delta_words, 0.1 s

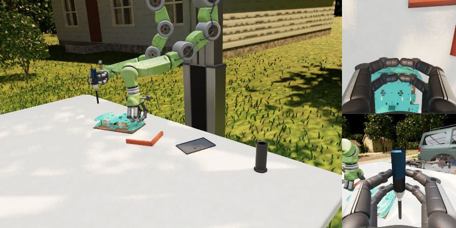R -445 328 1575, -11 -2 -99, -99 1 11, 21, tips 19 -18 145, 18 18 145, -18 19 145, -18 -18 144. L -187 505 1340, 10 99 -4, -42 0 -91, 0, tips 19 8 129, 18 -7 128, -18 -8 128, -18 7 128. Base. Camera 550, -2 33 94, 100 5 0

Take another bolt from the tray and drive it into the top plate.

R right 0 tipaway 0 close 15t500525487i499465481m499465481r499536480 L left 3 away 1t500498500i500503500m500502500r500497500 B500500500
